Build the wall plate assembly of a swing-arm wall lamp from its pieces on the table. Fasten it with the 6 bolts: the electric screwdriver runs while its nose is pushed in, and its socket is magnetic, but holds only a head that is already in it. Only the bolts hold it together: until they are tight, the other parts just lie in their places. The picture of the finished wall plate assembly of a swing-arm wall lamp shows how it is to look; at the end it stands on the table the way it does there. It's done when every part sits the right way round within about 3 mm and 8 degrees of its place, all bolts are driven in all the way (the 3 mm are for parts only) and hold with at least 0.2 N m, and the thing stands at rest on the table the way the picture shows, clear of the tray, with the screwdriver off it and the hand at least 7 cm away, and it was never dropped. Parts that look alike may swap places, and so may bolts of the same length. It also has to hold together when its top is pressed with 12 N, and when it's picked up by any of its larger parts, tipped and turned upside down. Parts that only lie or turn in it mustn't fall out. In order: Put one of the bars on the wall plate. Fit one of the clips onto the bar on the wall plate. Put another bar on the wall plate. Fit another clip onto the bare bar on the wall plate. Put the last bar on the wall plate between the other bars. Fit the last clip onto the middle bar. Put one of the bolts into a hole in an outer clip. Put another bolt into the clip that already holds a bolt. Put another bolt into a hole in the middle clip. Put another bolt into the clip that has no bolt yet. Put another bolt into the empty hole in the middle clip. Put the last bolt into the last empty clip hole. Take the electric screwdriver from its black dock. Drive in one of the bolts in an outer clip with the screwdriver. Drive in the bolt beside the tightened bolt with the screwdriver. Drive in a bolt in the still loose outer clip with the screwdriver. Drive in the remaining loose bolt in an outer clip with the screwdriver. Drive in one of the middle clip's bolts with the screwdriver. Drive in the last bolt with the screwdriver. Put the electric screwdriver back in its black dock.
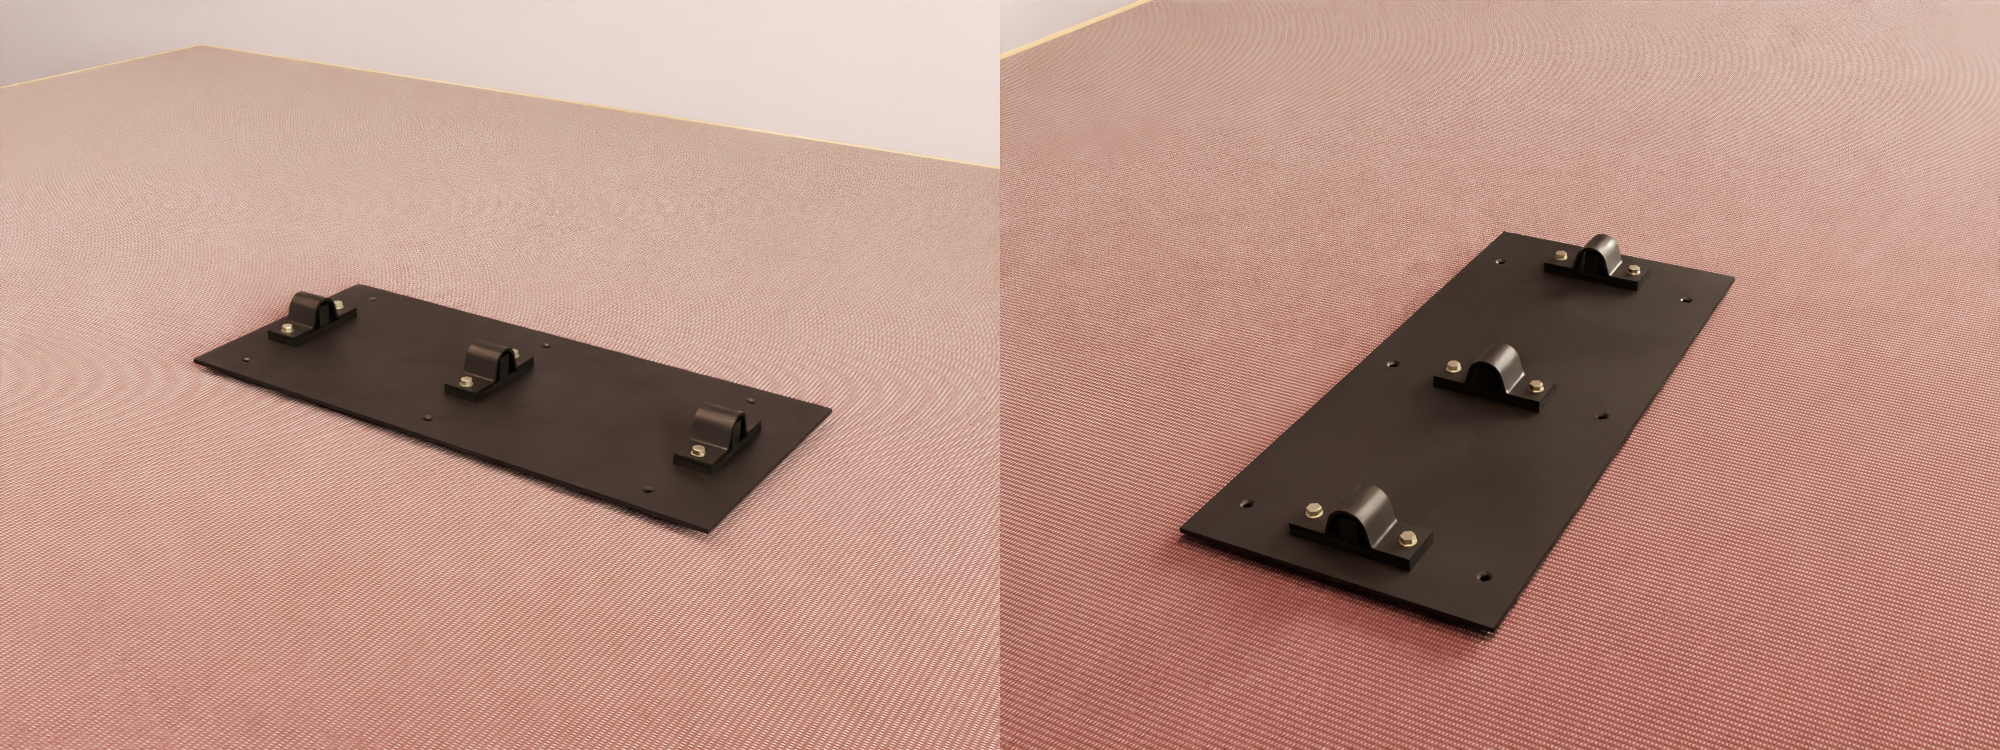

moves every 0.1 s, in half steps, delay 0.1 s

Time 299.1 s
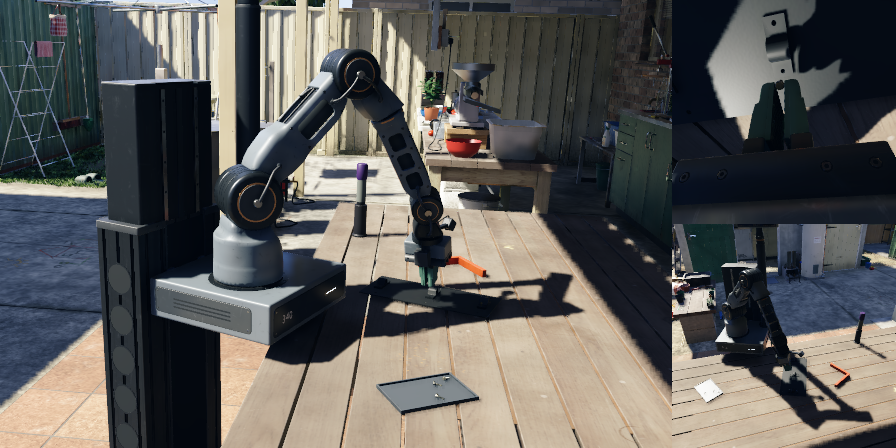C514 R561630623513597522589498455006e510512593

hold
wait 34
R500508500
R498522499
R498530499
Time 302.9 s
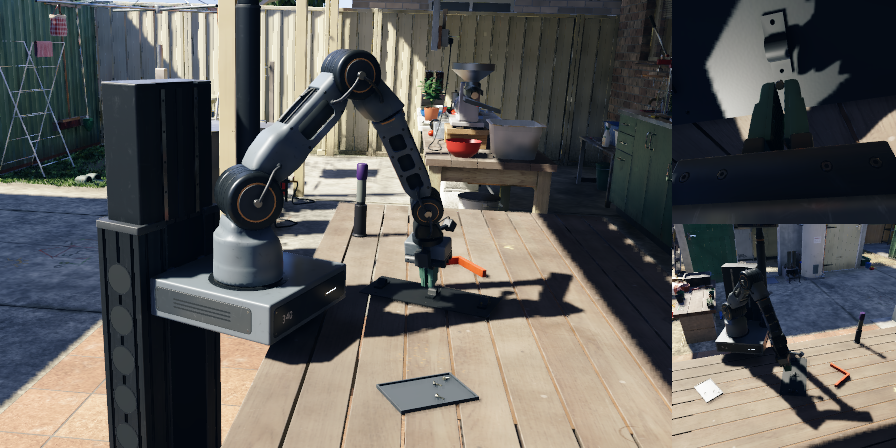C514 R561631623513597522589499454006e511513593

R498526499
R498520499
R498512499
R500506500
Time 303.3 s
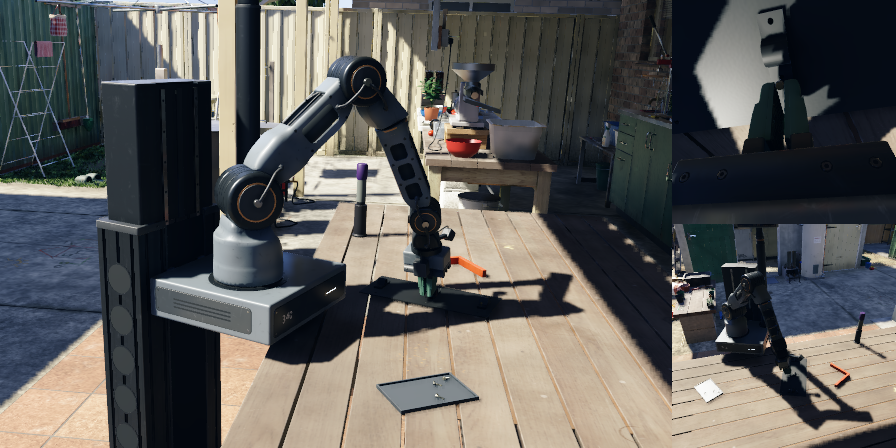C514 R561636623512597522589499454006e514516594

R500502500499500502500
hold
hold
hold
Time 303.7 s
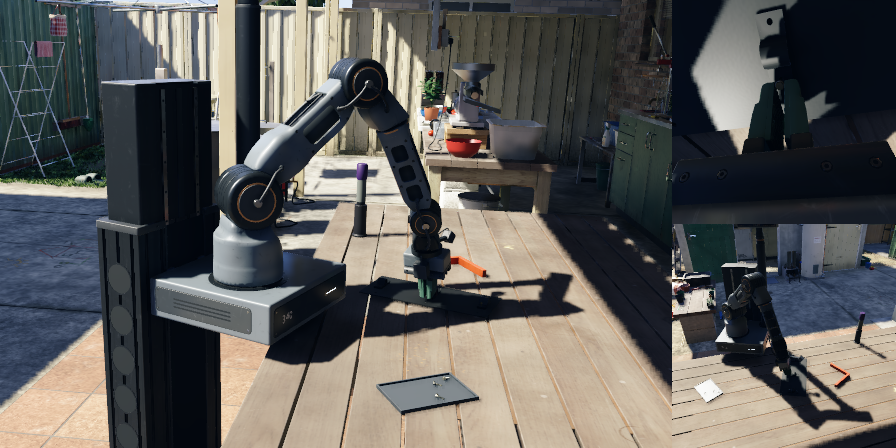C514 R561637623512597521589499454006e514516594

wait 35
R500504500
R500510500
R500512500e498512499
R500508500
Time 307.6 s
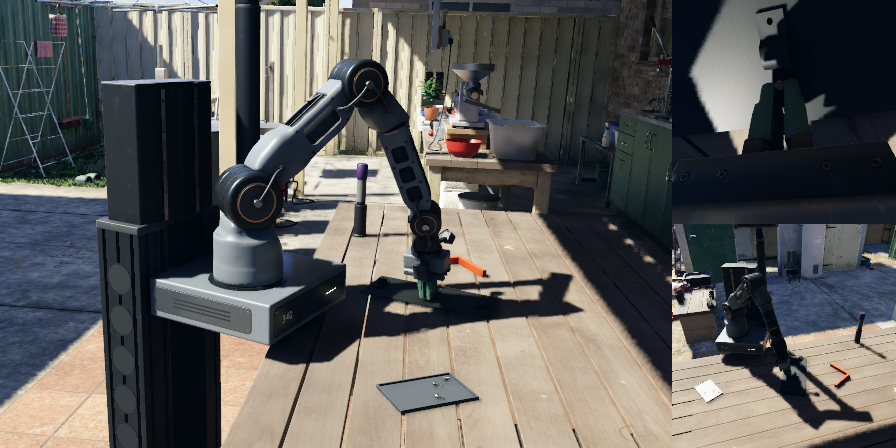C514 R561638623512597521589499454006e515517595

hold
R500498500
hold
hold
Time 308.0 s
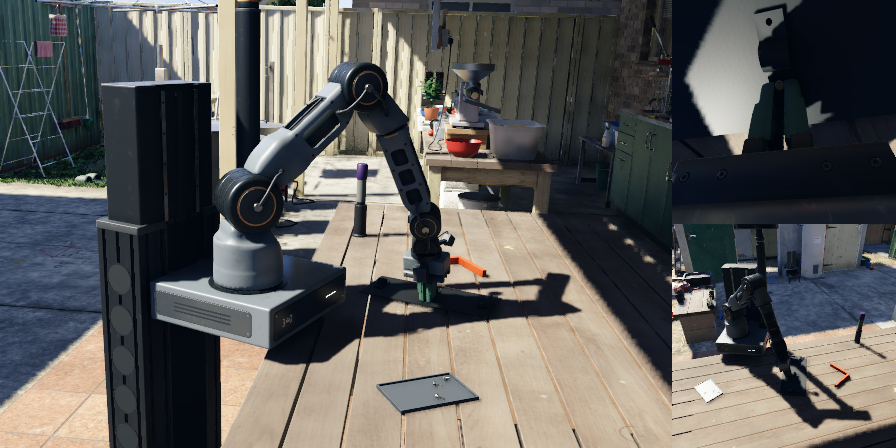C514 R561639623512597521589499454006e515518594

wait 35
R500500500500500500514
R500500500500500500510
hold
hold
hold
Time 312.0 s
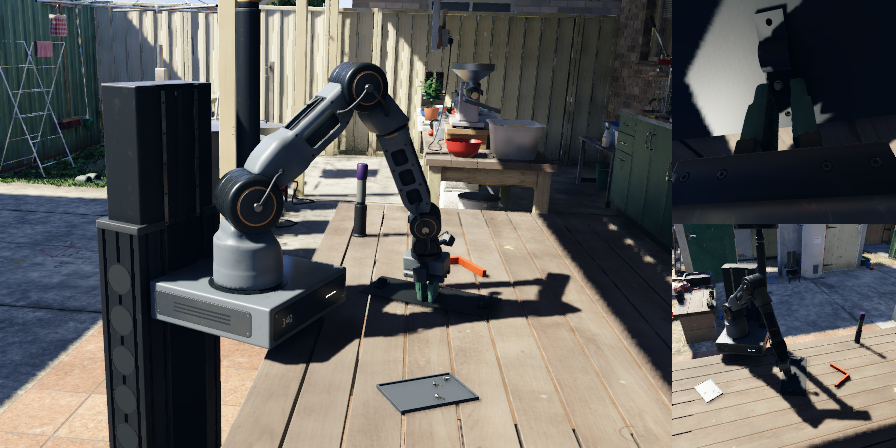C514 R561639623512597521589499454016e515518594

hold
R500498500
R500490500
R500480500503500499508
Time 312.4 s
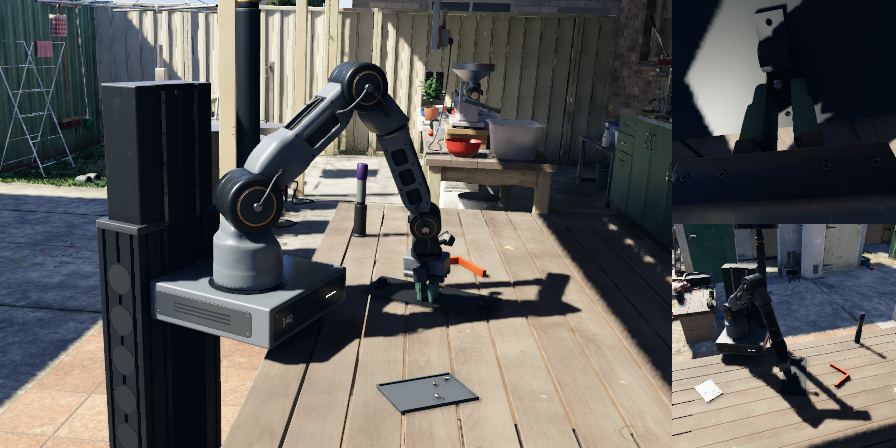C514 R561639623512597521589499454016e515518594

R501466498505502496500
R503454490507512495500
R509452477514536504500
R514460464521558512500
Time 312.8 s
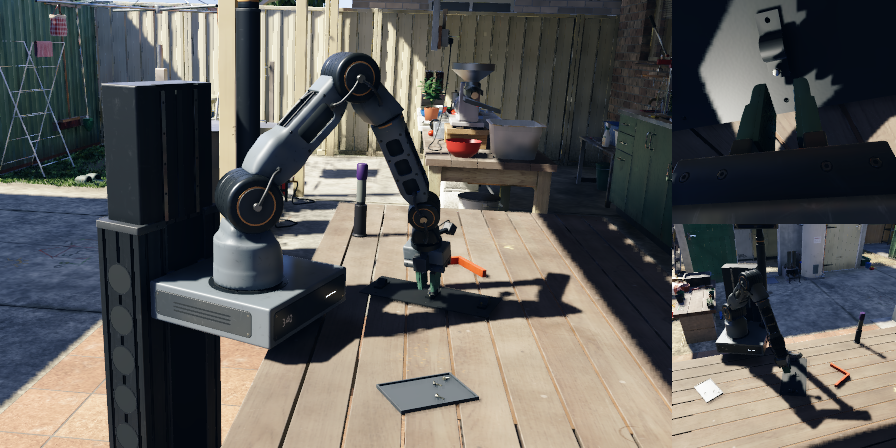C514 R561631622515596524586500448023e510514592

R517468454525566517500
R517474450526566520500
R519480444526566520500
R518486441526566520500
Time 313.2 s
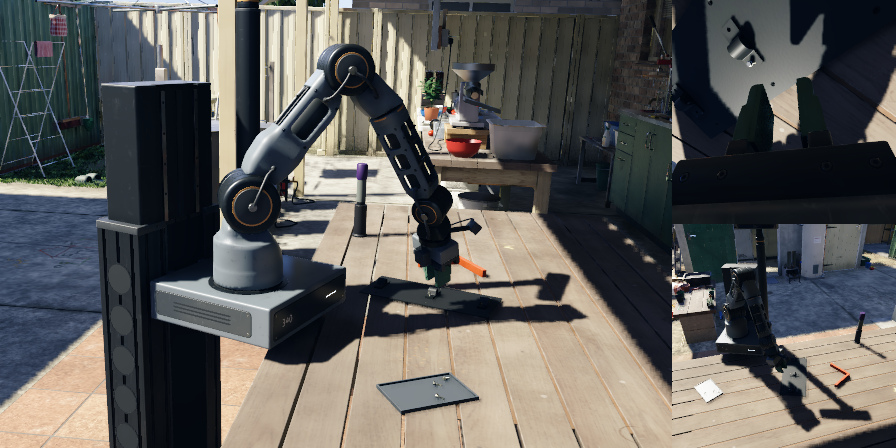C514 R565624612517593534551521417024e508510584

R517488443528564519500
R517488443528562519500
R515488439528564519500
R513488438528564519500
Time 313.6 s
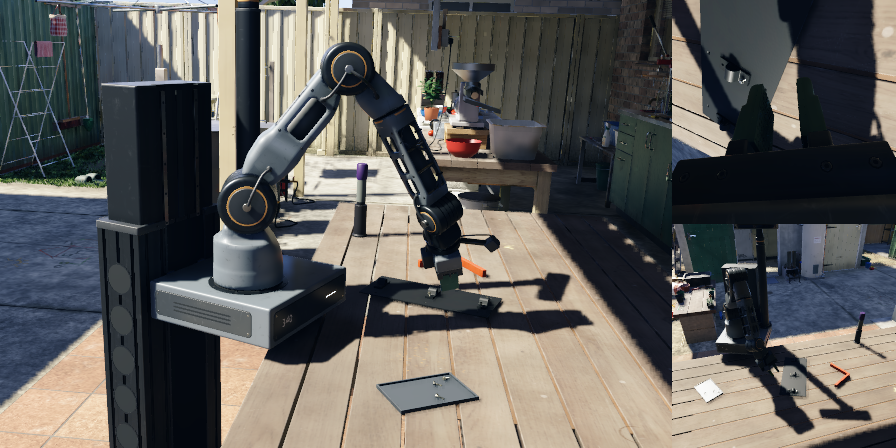C514 R568622599523587543504543410024e508509576

R508492438529564517500
R507494437530564515500
R505494436532562516500
R502494437532562516500
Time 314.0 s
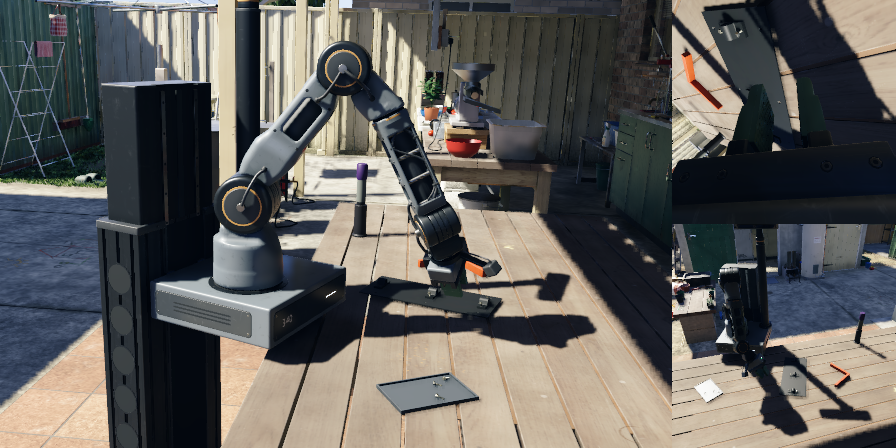C514 R570620586534580549459559431024e508509568

R500496436533562515500
R496498435534562513500
R494500434535562511500
R495502432535562511500
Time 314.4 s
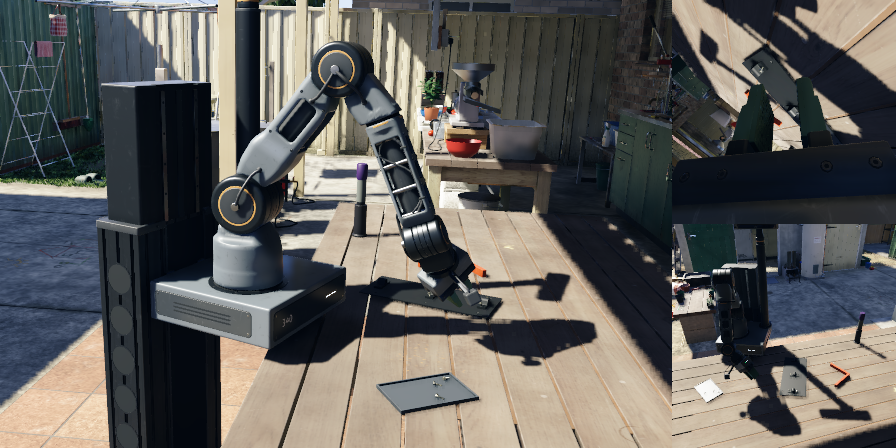C514 R569620572549572549429565474024e507509560

R492502430535562511500
R489502431536562509500
R485502434537562508500
R484504435538562506500
